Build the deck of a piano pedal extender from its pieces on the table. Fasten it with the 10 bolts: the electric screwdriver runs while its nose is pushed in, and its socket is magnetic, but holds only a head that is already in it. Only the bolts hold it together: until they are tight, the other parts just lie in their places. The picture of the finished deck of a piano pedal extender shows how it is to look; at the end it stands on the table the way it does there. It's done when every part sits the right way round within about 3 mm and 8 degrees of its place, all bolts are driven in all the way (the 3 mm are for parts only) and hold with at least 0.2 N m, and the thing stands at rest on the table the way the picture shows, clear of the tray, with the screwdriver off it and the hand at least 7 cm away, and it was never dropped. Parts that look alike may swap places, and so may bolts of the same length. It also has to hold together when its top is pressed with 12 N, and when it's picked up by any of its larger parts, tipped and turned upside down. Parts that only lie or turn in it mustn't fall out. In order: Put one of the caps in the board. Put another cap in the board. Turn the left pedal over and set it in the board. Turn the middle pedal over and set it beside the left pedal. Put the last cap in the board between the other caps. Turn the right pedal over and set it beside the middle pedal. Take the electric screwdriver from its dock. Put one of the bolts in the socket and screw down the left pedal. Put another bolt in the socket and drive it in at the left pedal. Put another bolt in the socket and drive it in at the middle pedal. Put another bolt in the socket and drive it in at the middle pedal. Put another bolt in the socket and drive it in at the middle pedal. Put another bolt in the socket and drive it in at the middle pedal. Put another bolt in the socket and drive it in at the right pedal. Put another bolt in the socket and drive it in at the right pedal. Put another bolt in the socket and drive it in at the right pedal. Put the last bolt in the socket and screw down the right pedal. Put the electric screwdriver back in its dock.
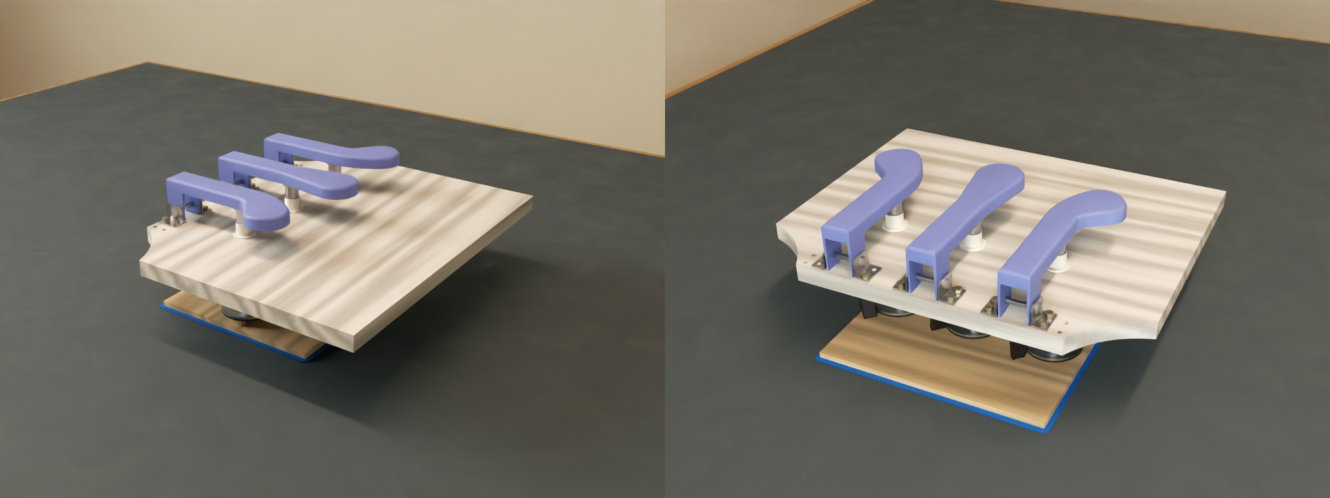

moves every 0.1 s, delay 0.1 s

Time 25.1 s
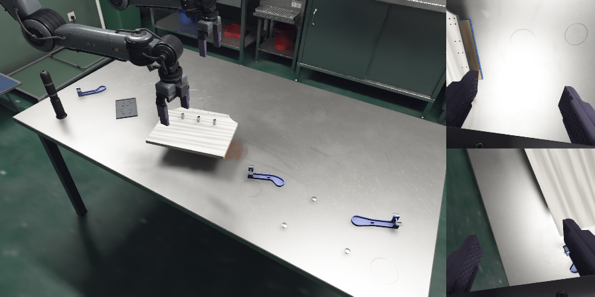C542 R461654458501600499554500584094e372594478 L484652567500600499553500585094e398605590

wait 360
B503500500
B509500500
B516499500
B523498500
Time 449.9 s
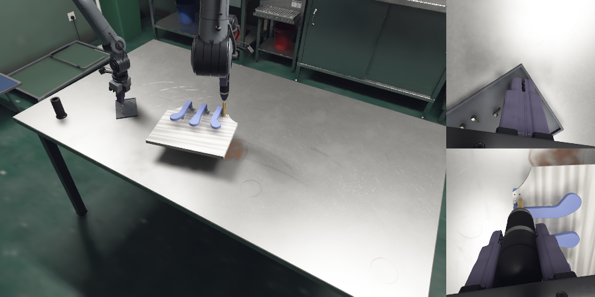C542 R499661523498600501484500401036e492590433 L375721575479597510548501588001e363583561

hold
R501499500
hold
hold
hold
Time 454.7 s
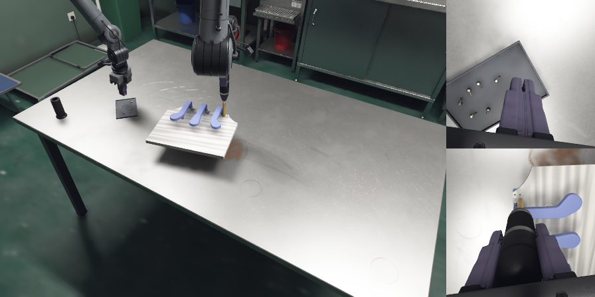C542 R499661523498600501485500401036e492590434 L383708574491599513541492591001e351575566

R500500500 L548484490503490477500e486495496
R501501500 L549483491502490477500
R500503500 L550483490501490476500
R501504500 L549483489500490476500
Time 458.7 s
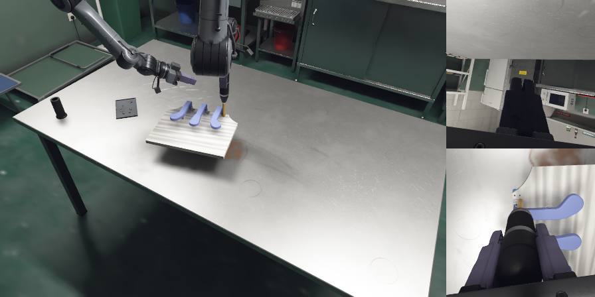C542 R499663523497600500485500401036e492591434 L468685558586547522475500597001e364591546

hold
hold
hold
hold
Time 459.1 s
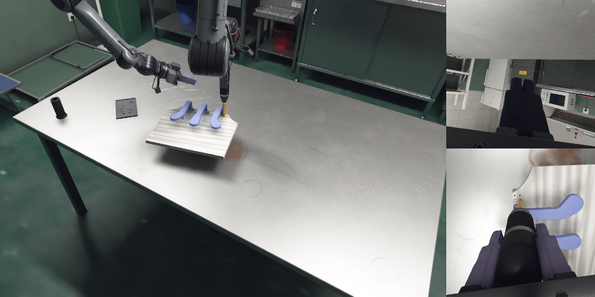C542 R499663523498600500484500401036e490591434 L468685558586547522475500597001e364591546

hold
hold
hold
hold
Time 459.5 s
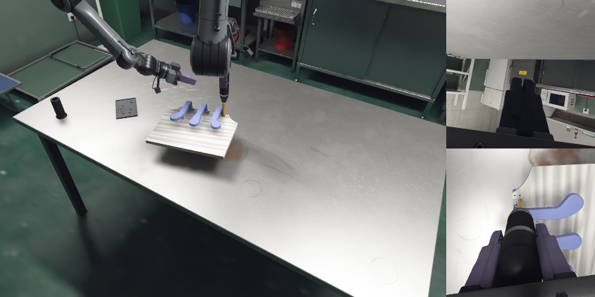C542 R499663523497600500485500401036e490591434 L468685558586547522475500597001e364591546

hold
hold
hold
hold
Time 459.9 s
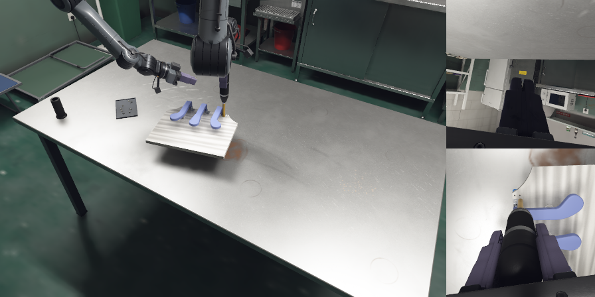C542 R499663523498600500484500401036e491591434 L468685558586547522475500597001e364591546

hold
hold
hold
hold
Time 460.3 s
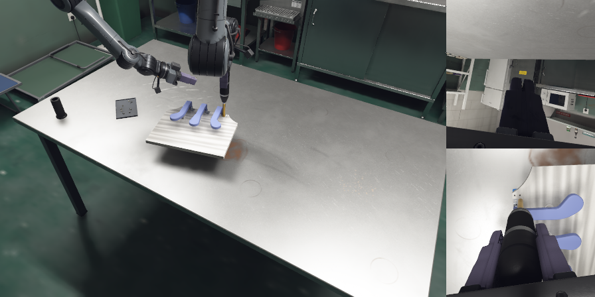C542 R499663523498600500484500401036e490591434 L468685558586547522475500597001e364591546

hold
R500500499
R500496499
R501495499
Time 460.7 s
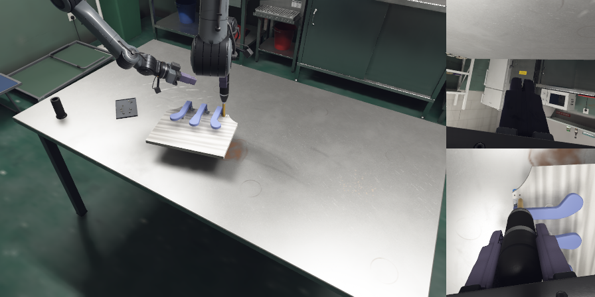C542 R499662523497600501485500401036e491591434 L468685558586547522475500597001e364591546

R500495500
hold
hold
hold
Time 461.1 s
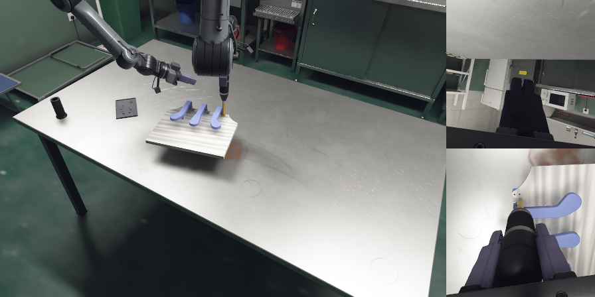C542 R499661523498600500484500401036e493591434 L468685558586547522475500597001e364591546

hold
L500500500
hold
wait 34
R500497500
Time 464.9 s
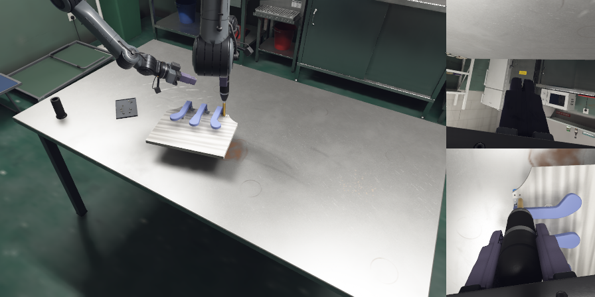C542 R499661523498600500484500401036e493590434 L468685558586547522475500597001e364591546

R500486500
R500474500
R498466503e520500500
R494464508
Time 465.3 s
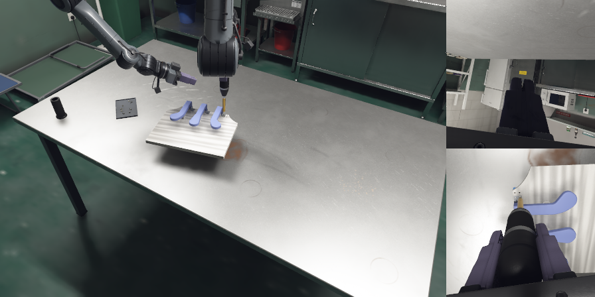C542 R499654523498600500484500401036e495590432 L468685558586547522475500597001e364591546

R486471518500498500500
R479480528500497500500
R475484532
R474485533500498501500
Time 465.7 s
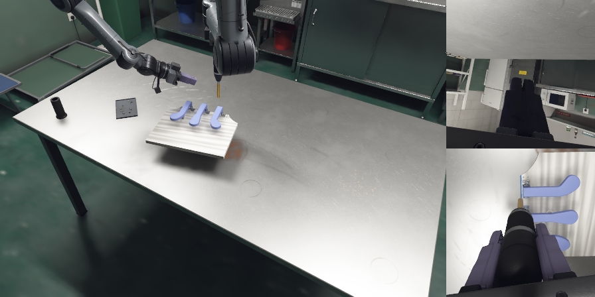C542 R492643532498600500487500401036e505593440 L468685558586547522475500597001e364591546

R474485533500497501500e501510540
R474485532500497500500
R475487531500497500500
R475490528
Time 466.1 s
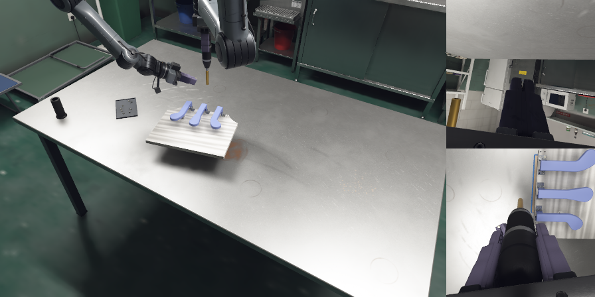C542 R480637546498600500491500400036e507597458 L468685558586547522475500597001e364591546

R477496521501499500500
R481501514
R489502507
R496500502
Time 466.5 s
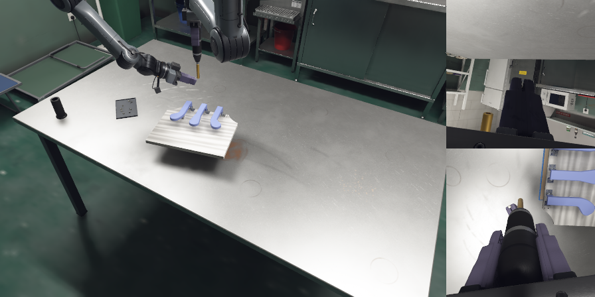C542 R471636555498600500492500400036e503598470 L468685558586547522475500597001e364591546

hold
R500499500
hold
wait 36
R500499501500499500500
